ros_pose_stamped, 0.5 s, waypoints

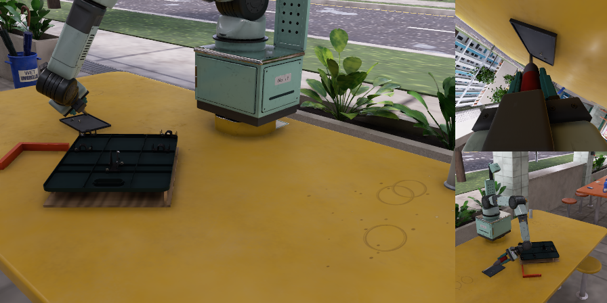R 384 -321 79, -57 -66 -49, 75 -17 -64, 35. Camera 1030 854 479, -69 -61 -39, -67 74 2
pose: {position: {x: 0.3840, y: -0.3214, z: 0.0786}, orientation: {x: 0.576, y: 0.643, z: -0.505, w: 0.008}}
gripper: {position: 0.0354}

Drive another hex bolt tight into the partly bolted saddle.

pose: {position: {x: 0.3837, y: -0.3215, z: 0.0785}, orientation: {x: 0.591, y: 0.628, z: -0.505, w: 0.024}}
gripper: {position: 0.0254}
